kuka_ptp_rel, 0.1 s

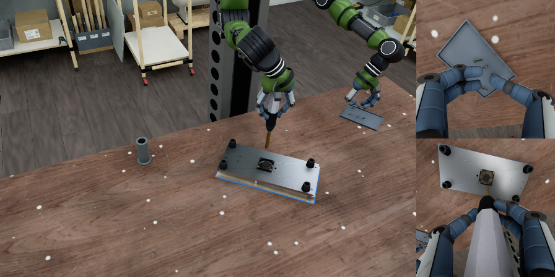R joints 30 8 105 42 -102 112, 494 -373 994, 1 2 -100, -63 -78 -2, 19, tips 0 -16 145, 12 20 146, -12 18 146. L joints -7 10 73 35 -93 63, 508 106 814, 14 1 -99, -50 -86 -7, 9, tips 0 14 129, 12 -12 131, -12 -13 131. Torso joints 743. Base. Camera 1071 -1044 1683, -59 44 -68, 59 81 2

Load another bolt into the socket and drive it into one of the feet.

R: PTP_REL {A1 -0.01, A2 -0.07, A3 -0.31, A4 -0.05, A5 0.30, A6 -0.25}
R: GRIP(3.8)
L: PTP_REL {A1 -0.18, A2 0.47, A3 -2.03, A4 -0.91, A5 0.96, A6 -0.83}
L: GRIP(8.6)
